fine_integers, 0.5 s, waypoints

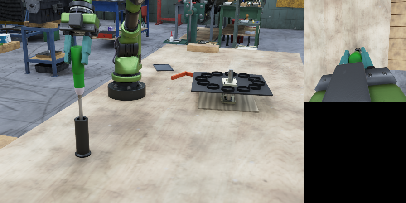R 86 -581 290, 8 -45 -89, -98 -17 0, 36. Camera 563 -1418 504, -28 90 -33, 95 30 1
8554,-58061,29004,21382,-17906,5111,3624

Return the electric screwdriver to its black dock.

8499,-58025,23536,21384,-17903,5120,2650
